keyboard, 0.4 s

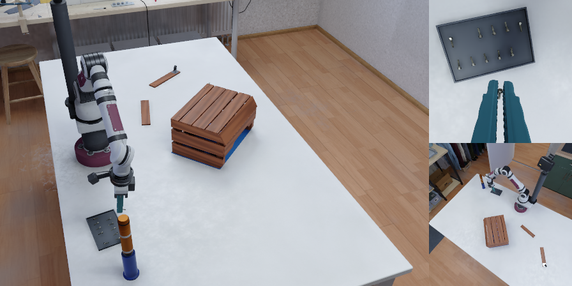R -280 1058 1039, -15 98 12, -16 -15 97, 6. Camera 1144, 1 61 79, 100 -2 0

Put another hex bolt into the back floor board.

> d51 r30 w68 i2 e7 j8 x6
